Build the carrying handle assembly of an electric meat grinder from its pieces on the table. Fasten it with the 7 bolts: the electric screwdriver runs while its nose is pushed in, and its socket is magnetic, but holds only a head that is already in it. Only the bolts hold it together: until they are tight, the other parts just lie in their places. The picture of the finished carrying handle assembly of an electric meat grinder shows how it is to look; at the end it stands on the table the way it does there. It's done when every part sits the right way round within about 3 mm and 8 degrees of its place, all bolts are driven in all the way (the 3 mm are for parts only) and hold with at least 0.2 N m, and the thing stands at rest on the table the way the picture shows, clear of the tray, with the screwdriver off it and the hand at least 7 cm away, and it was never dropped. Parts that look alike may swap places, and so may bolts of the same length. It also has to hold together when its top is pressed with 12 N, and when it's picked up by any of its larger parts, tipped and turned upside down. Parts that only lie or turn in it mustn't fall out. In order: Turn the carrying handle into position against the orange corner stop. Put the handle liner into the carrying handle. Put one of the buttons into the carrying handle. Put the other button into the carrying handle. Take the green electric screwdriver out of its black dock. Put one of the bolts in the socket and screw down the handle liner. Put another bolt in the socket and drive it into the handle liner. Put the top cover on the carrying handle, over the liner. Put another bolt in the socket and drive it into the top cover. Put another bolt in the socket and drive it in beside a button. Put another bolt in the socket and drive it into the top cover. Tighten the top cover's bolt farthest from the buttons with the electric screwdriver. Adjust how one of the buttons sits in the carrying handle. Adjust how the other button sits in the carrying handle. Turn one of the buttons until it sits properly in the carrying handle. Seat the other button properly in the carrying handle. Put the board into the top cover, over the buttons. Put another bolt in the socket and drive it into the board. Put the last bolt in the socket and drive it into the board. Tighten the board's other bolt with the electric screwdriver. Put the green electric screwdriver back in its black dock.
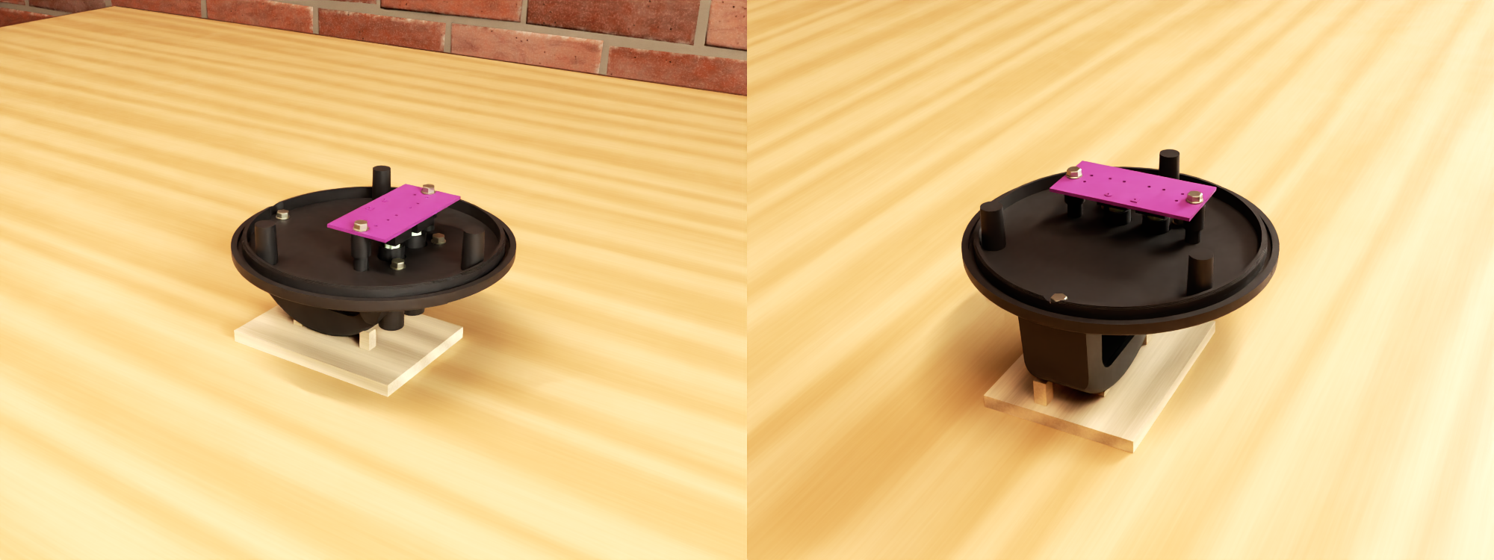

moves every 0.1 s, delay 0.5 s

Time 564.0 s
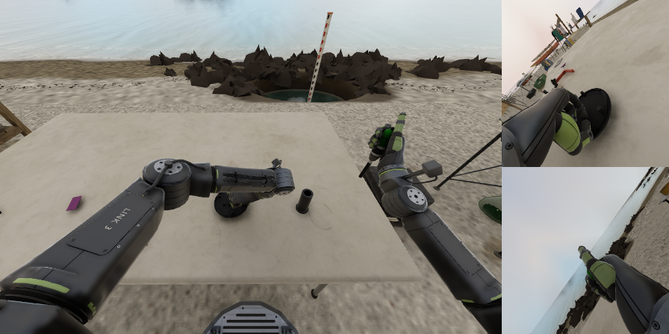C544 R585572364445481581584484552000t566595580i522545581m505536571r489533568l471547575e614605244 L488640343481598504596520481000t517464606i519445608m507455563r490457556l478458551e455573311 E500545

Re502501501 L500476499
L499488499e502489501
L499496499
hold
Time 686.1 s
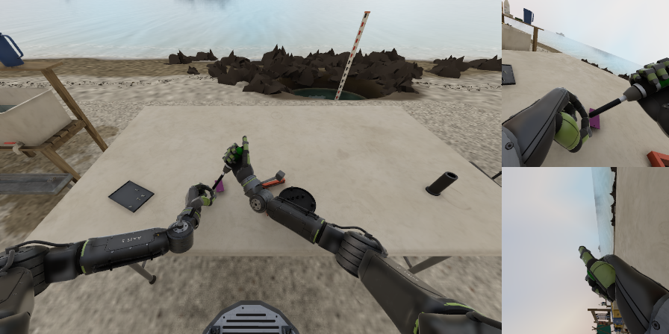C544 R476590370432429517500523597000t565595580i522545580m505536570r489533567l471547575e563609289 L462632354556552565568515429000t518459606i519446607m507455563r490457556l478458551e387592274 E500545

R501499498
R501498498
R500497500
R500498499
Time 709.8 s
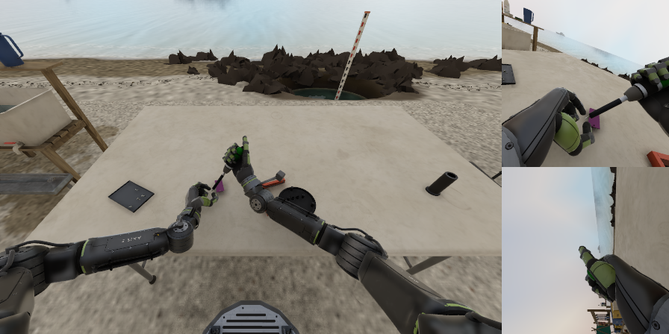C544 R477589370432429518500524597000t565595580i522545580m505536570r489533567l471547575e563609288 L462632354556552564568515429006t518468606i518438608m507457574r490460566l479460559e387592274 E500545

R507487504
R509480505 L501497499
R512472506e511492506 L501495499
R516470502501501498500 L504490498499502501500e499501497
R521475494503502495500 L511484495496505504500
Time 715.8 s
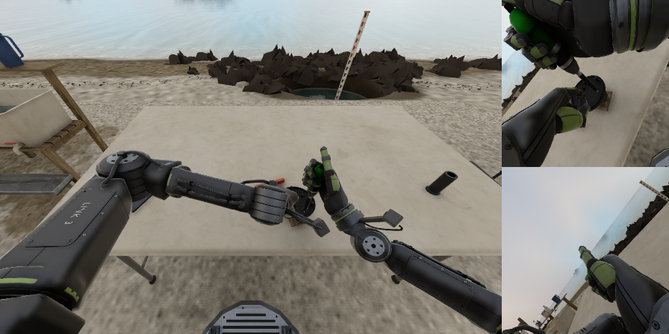C544 R527578330407481532536482592000t565595580i522545580m505536570r489533567l471547575e619593244 L522618320500600500450500413000t533422594i529390621m506459564r490462559l478462554e434566314 E500545

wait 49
R499500499
R499502500
R499505500
R499507500
R499506500
R499504500
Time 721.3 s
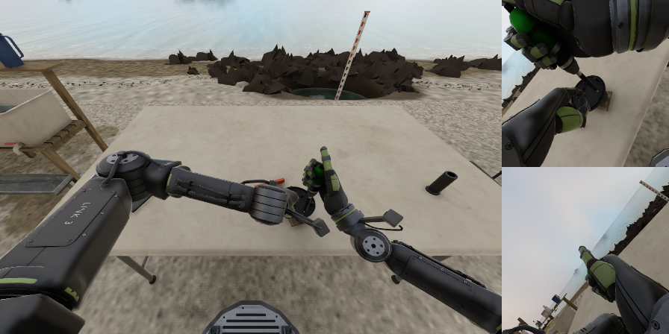C544 R527578330407481532536482592000t565595580i522545580m505536570r489533567l471547575e619593244 L522618320500600500450500413000t533422594i529390621m506459564r490462559l478462554e434566314 E500545

R499502499
hold
hold
hold
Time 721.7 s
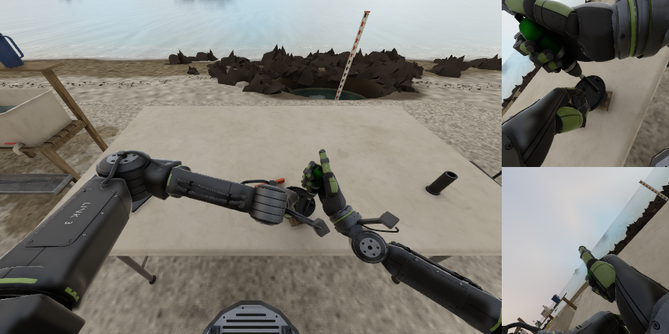C544 R527581330407481532536482592000t565595580i522545580m505536570r489533567l471547575e618595244 L522618320500600500450500413000t533422594i529390621m506459564r490462559l478462554e434566314 E500545

hold
hold
hold
hold
hold
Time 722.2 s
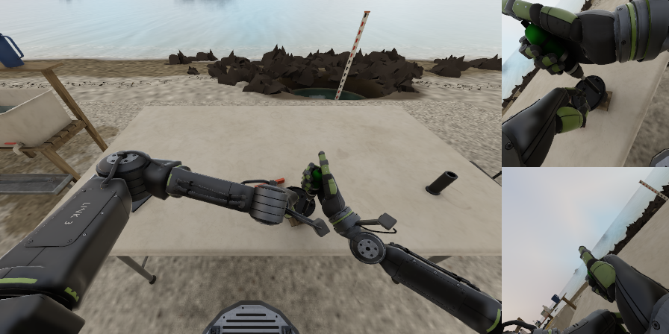C544 R527582331407481532536482592000t565595580i522545580m505536570r489533567l471547575e617595244 L522618320500600500450500413000t533422594i529390621m506459564r490462559l478462554e434566314 E500545

hold
hold
R498499499
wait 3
R499499499
hold
hold
R499500499
hold
R499500498
hold
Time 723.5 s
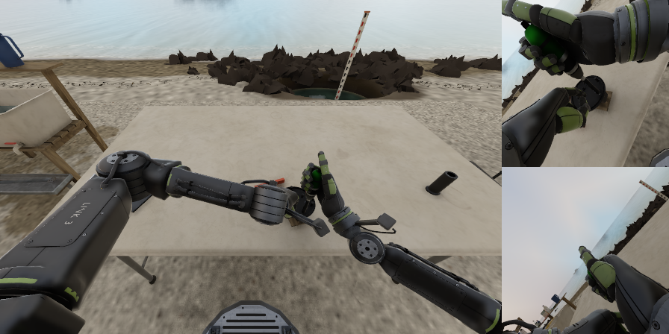C544 R527582331407481532536482592000t565595580i522545580m505536570r489533567l471547575e617595244 L522618320500600500450500413000t533422594i529390621m506459564r490462559l478462554e434566314 E500545

R499500499
hold
R499500499
R499501499
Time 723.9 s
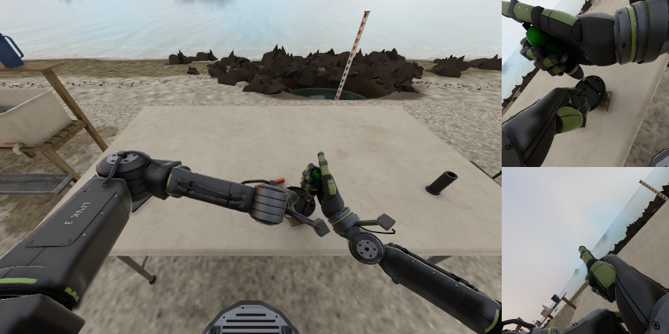C544 R527583330407481532536482592000t565595580i522545580m505536570r489533567l471547575e617595244 L522618320500600500450500413000t533422594i529390621m506459564r490462559l478462554e434566314 E500545

R499498499
hold
hold
hold
hold
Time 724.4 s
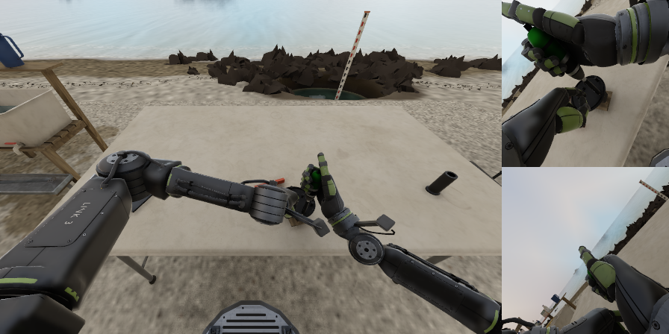C544 R527583330407481532536482592000t565595580i522545580m505536570r489533567l471547575e617595243 L522618320500600500450500413000t533422594i529390621m506459564r490462559l478462554e434566314 E500545

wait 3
R499497500
hold
R499497499
hold
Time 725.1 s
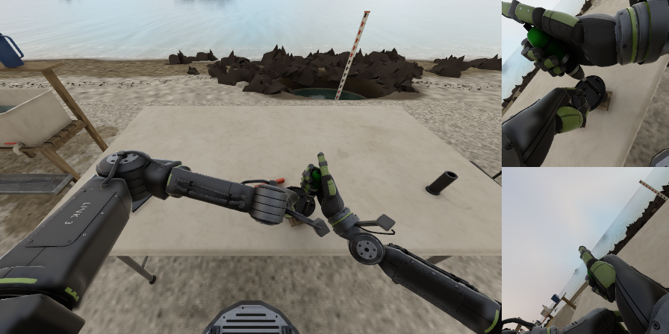C544 R527583330407481532536482592000t565595580i522545580m505536570r489533567l471547576e617595243 L522618320500600500450500413000t533422594i529390621m506459564r490462559l478462554e434566314 E500545

hold
hold
hold
hold
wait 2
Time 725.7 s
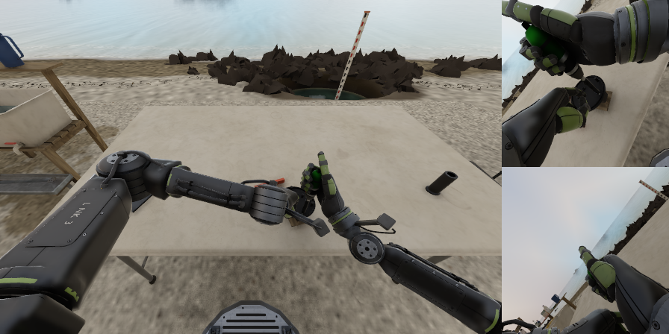C544 R527582331407481532536482592000t565595580i522545580m505536570r489533567l471547576e617595244 L522618320500600500450500413000t533422594i529390621m506459564r490462559l478462554e434566314 E500545

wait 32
R498499499
R499500499
R499500499
R499500498
R499500498
hold
R499500499
hold
R499498499
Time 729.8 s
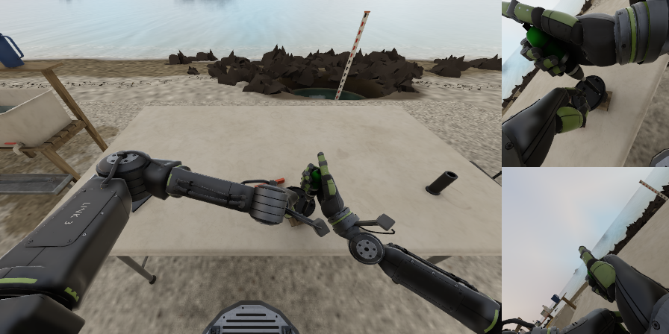C544 R526583330407481532536482592000t565595580i522545580m505536570r489533567l471547576e617596244 L522618320500600500450500413000t533422594i529390621m506459564r490462559l478462554e434566314 E500545

hold
hold
hold
hold
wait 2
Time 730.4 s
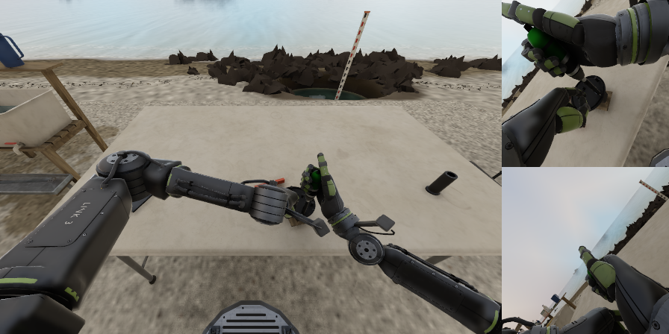C544 R526583330407482532536482592000t565595580i522545580m505536570r489533567l471547576e617595244 L522618320500600500450500413000t533422594i529390621m506459564r490462559l478462554e434566314 E500545

R499498500
R499497500
R499497499
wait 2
R499498499
hold
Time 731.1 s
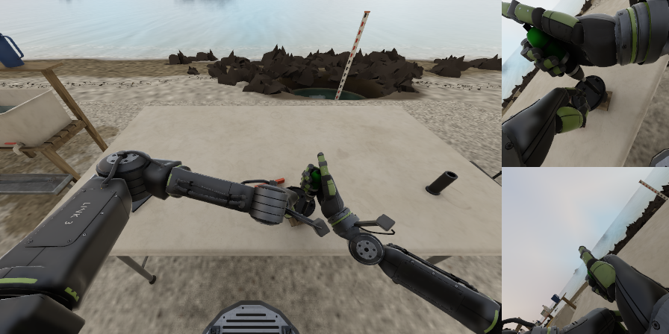C544 R526583331407481532536482592000t565595580i522545580m505536570r489533567l471547576e617596244 L522618320500600500450500413000t533422594i529390621m506459564r490462559l478462554e434566314 E500545

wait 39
R499499499
hold
R499500500
hold
R499500499
hold
R499500498
R499500499
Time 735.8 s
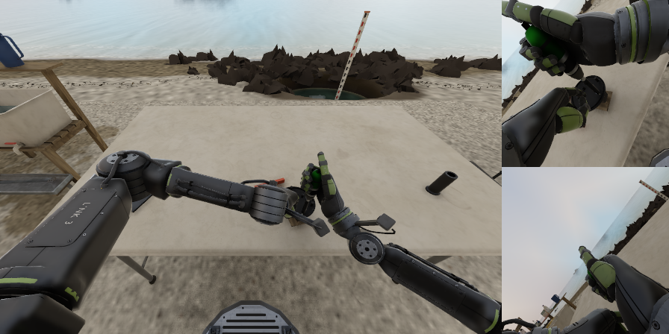C544 R526583330407481532536482592000t565595580i522545580m505536570r489533567l471547576e617596244 L522618320500600500450500413000t533422594i529390621m506459564r490462559l478462554e434566314 E500545

R499501499
R499498499
hold
hold
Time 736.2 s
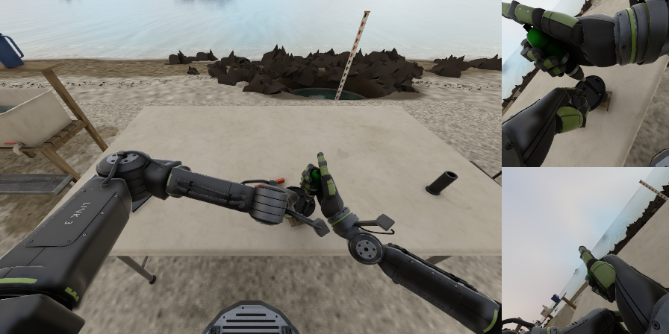C544 R526583330407481532536482592000t565595580i522545580m505536570r489533567l471547576e617596243 L522618320500600500450500413000t533422594i529390621m506459564r490462559l478462554e434566314 E500545

hold
hold
hold
hold
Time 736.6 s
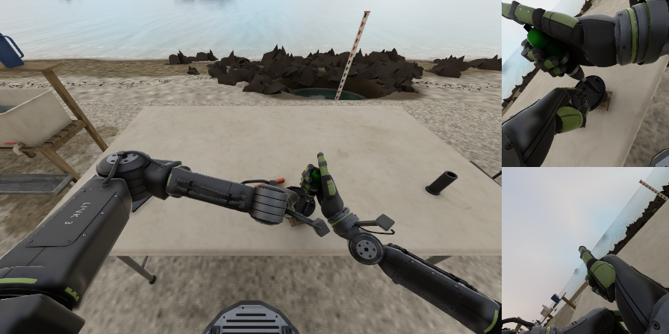C544 R526583331407482532535482592000t565595580i522545580m505536570r489533567l471547576e617596244 L522618320500600500450500413000t533422594i529390621m506459564r490462559l478462554e434566314 E500545

R499497499
R499496499
hold
hold
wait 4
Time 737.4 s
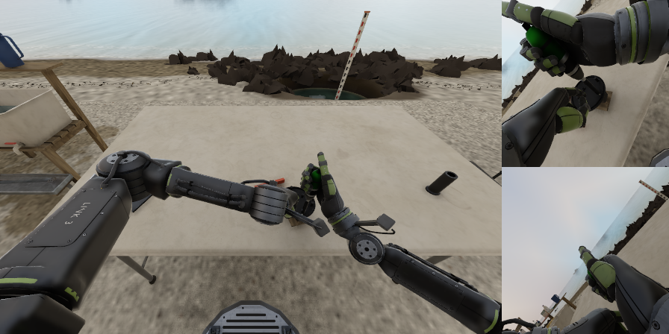C544 R526582330407481532536482592000t565595580i522545580m505536570r489533567l471547576e617595244 L522618320500600500450500413000t533422594i529390621m506459564r490462559l478462554e434566314 E500545

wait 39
R499499498
hold
R499500499
R499500499
hold
R499500499
hold
R499500499
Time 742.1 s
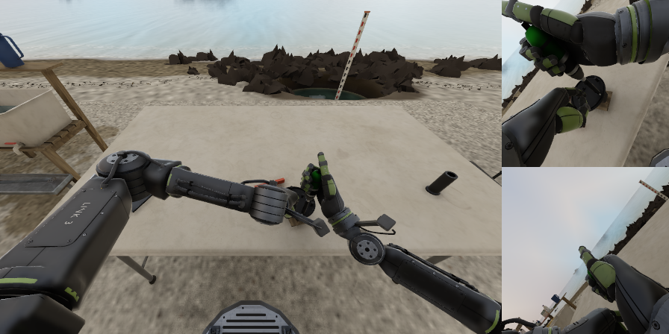C544 R526583330407481532536482592000t565595580i522545580m505536570r489533567l471547576e617595243 L522618320500600500450500413000t533422594i529390621m506459564r490462559l478462554e434566314 E500545

hold
R499498499
hold
R499498499
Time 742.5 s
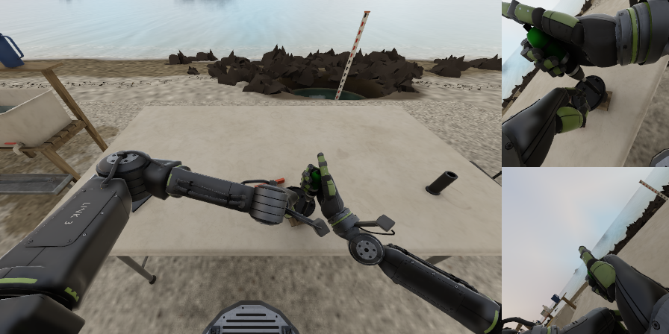C544 R526583330407481532536482592000t565595580i522545580m505536570r489533567l471547576e617596243 L522618320500600500450500413000t533422594i529390621m506459564r490462559l478462554e434566314 E500545

hold
hold
hold
hold
R499498499
R499496499
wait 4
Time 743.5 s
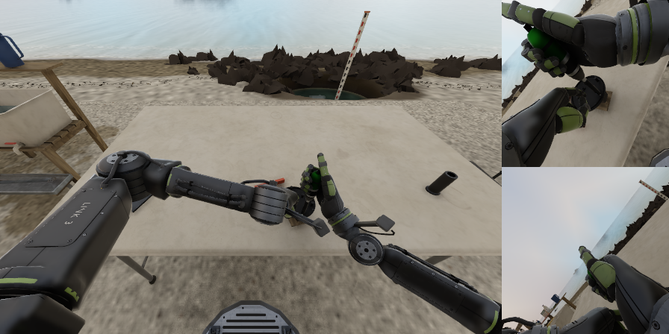C544 R526583330407481532536482592000t565595580i522545580m505536570r489533567l471547576e617596243 L522618320500600500450500413000t533422594i529390621m506459564r490462559l478462554e434566314 E500545

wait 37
R500498499
R500498500
R500498500
hold
hold
R499500499
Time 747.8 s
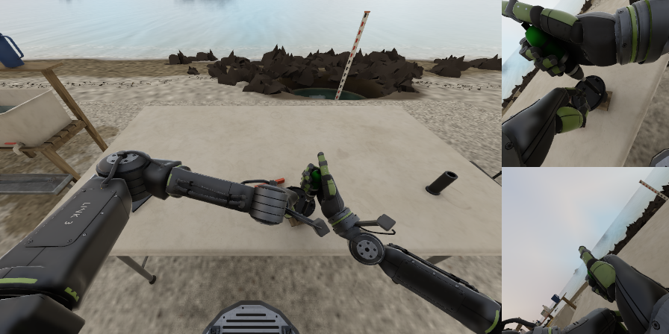C544 R526582330407481532536482592000t565595580i522545580m505536570r489533567l471547576e617595243 L522618320500600500450500413000t533422594i529390621m506459564r490462559l478462554e434566314 E500545

hold
R499500499
R499500499
R499501499
hold
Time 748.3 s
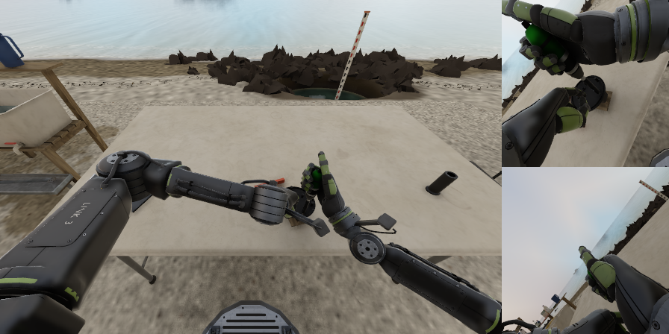C544 R527582330407481532536482592000t565595580i522545580m505536570r489533567l471547576e617595243 L522618320500600500450500413000t533422594i529390621m506459564r490462559l478462554e434566314 E500545

R499498499
hold
hold
hold
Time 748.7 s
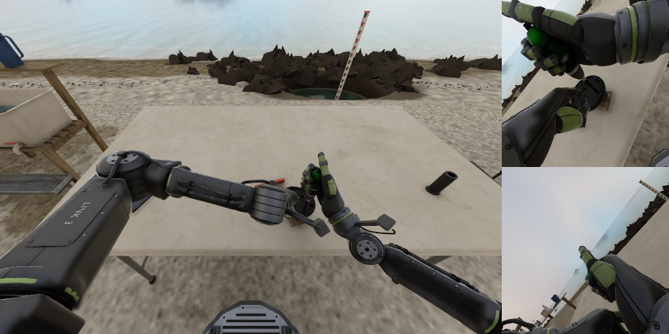C544 R527583330407481532536482592000t565595580i522545580m505536570r489533567l471547576e617596243 L522618320500600500450500413000t533422594i529390621m506459564r490462559l478462554e434566314 E500545

hold
hold
hold
R499498499
R499497500
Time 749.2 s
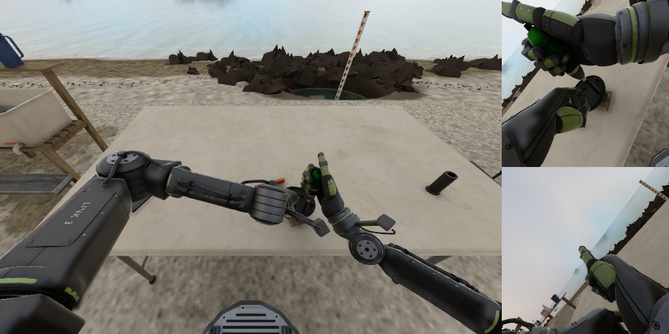C544 R527583330407481532536482592000t565595580i522545580m505536570r489533567l471547576e617595243 L522618320500600500450500413000t533422594i529390621m506459564r490462559l478462554e434566314 E500545

R499496499
R499497499
hold
hold
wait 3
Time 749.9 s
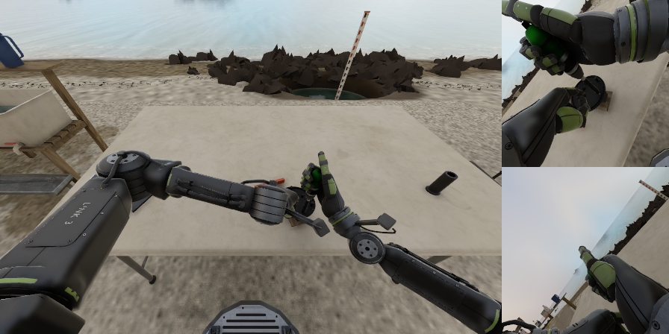C544 R527582331407481532536482592000t565595580i522545580m505536570r489533567l471547576e617595243 L522618320500600500450500413000t533422594i529390621m506459564r490462559l478462554e434566314 E500545

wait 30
R499499498
hold
R500499498
hold
R499499499
hold
R499500499
hold
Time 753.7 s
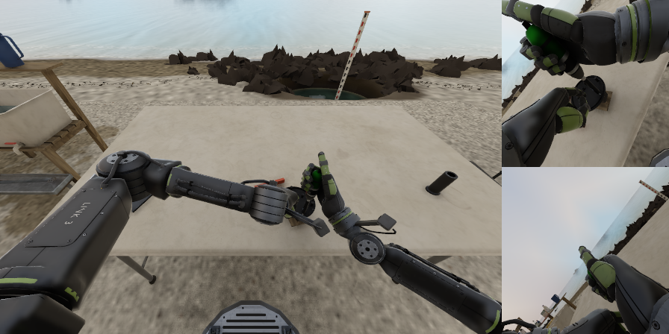C544 R527582330407481532536482592000t565595580i522545580m505536570r489533567l471547576e617595243 L522618320500600500450500413000t533422594i529390621m506459564r490462559l478462554e434566314 E500545

R499500498
R499500499
R499500499
R499498499
hold
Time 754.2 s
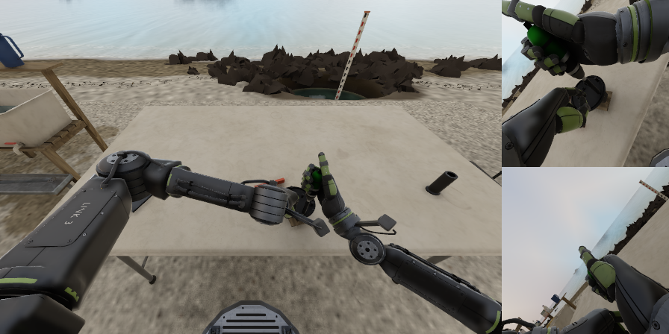C544 R527583330407481532536482592000t565595580i522545580m505536570r489533567l471547576e617595243 L522618320500600500450500413000t533422594i529390621m506459564r490462559l478462554e434566314 E500545

hold
hold
hold
hold
hold
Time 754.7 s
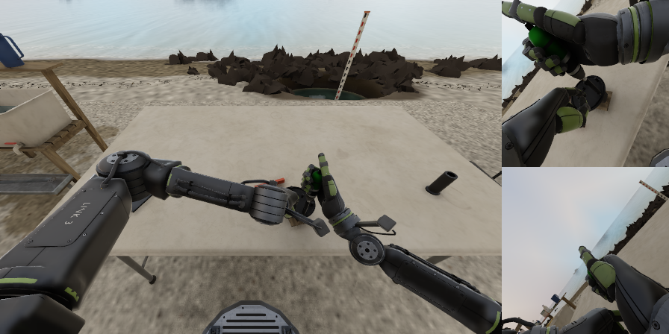C544 R527583330407482532536482592000t565595580i522545580m505536570r489533567l471547576e617595243 L522618320500600500450500413000t533422594i529390621m506459564r490462559l478462554e434566314 E500545

R499498499
R499497499
hold
R499497499
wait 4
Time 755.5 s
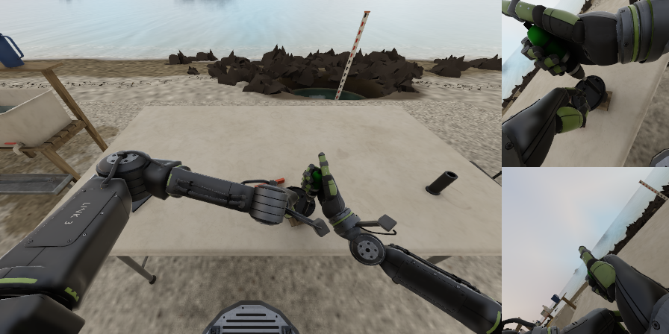C544 R527583330407481532536482592000t565595580i522545580m505536570r489533567l471547576e617595243 L522618320500600500450500413000t533422594i529390621m506459564r490462559l478462554e434566314 E500545

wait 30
R498498500
R497498500
hold
hold
R499500499
hold
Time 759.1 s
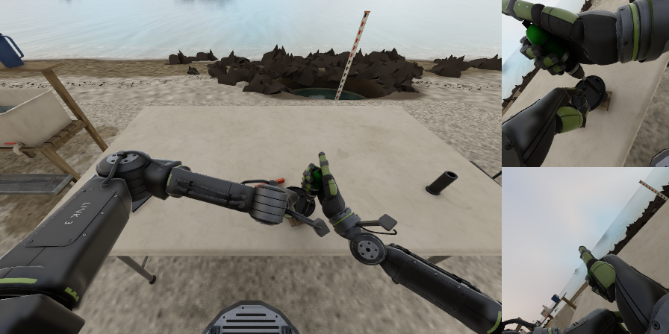C544 R527582330407481532536482592000t565595580i522545580m505536570r489533567l471547576e617595243 L522618320500600500450500413000t533422594i529390621m506459564r490462559l478462554e434566314 E500545

R499500499
R499500499
hold
R499500499
hold
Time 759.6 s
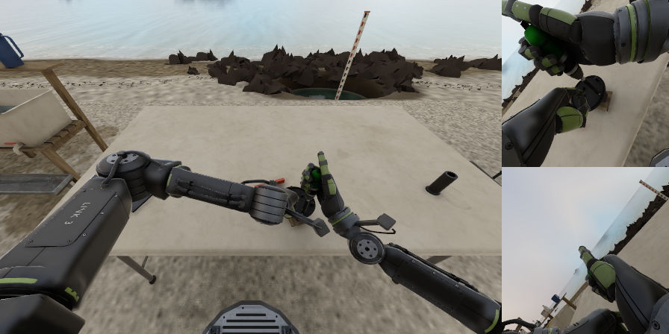C544 R526583330407481532536482592000t565595580i522545580m505536570r489533567l471547576e617596243 L522618320500600500450500413000t533422594i529390621m506459564r490462559l478462554e434566314 E500545

R499500499
R499498499
hold
hold
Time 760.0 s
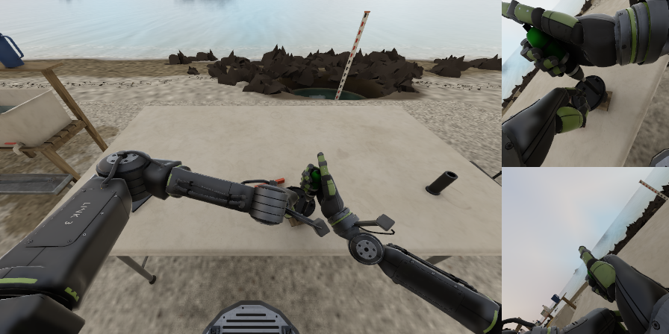C544 R526583330407481532536482592000t565595580i522545580m505536570r489533567l471547576e617596243 L522618320500600500450500413000t533422594i529390621m506459564r490462559l478462554e434566314 E500545

hold
hold
hold
hold
R500497499
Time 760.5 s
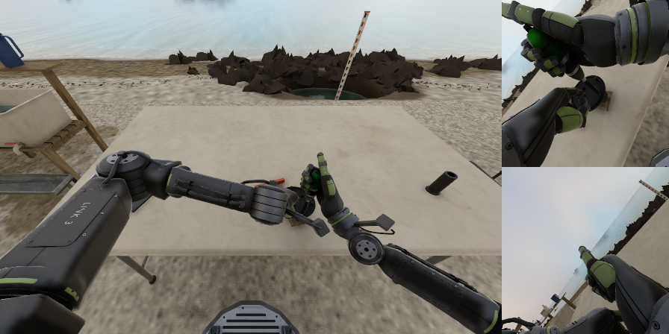C544 R526583330407481532536482592000t565595580i522545580m505536570r489533567l471547576e617596243 L522618320500600500450500413000t533422594i529390621m506459564r490462559l478462554e434566314 E500545

hold
R499497499
hold
hold
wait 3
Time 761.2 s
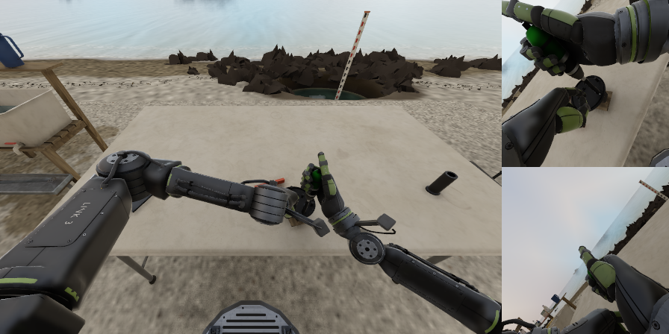C544 R527583330407481532536482592000t565595580i522545580m505536570r489533567l471547576e617596243 L522618320500600500450500413000t533422594i529390621m506459564r490462559l478462554e434566314 E500545

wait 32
R499499498
hold
hold
R499499499
R499500499
hold
hold
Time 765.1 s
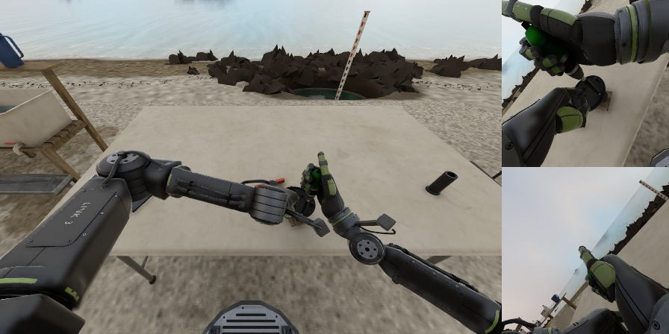C544 R526582330407481532536482592000t565595580i522545580m505536570r489533567l471547576e617596243 L522618320500600500450500413000t533422594i529390621m506459564r490462559l478462554e434566314 E500545

R499500499
hold
R499500499
R498500499
hold
R499500499
